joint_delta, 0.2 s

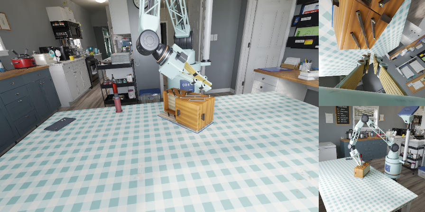R joints 27 45 115 50 64 -117, 637 -50 220, -3 79 -61, -74 39 54, 13. Torso joints 155. Base. Camera 1327 -337 430, -92 7 -39, 10 99 -6

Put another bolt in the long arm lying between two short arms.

R554502519547498561500 B500500500
